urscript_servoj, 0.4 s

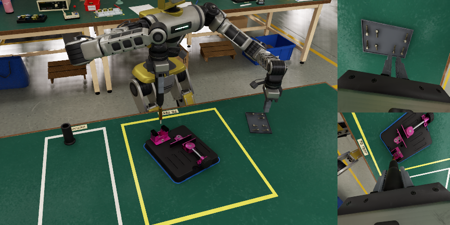R joints 108 71 -86 122 -74 104 -14, 340 -284 268, 0 0 -100, 92 -38 0, 34. L joints 54 27 -50 81 55 -104 85, 510 187 64, -1 0 -100, -74 68 1, 12. Torso joints 372. Base. Camera 1107 -809 841, -64 48 -60, 60 80 0
servoj([1.8797, 1.2372, -1.5040, 2.1378, -1.2858, 1.8156, -0.2386]) # right
rq_move(176) # right
servoj([0.9481, 0.4799, -0.8707, 1.4090, 0.9581, -1.8084, 1.4843]) # left
rq_move(228) # left
set_torso([0.372])
set_base([0.000, 0.000, 0.0000])

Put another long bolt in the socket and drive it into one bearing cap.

servoj([1.9130, 1.3341, -1.4536, 2.0382, -1.2831, 1.9311, -0.4169]) # right
rq_move(199) # right
set_base([0.000, 0.000, 0.0001])
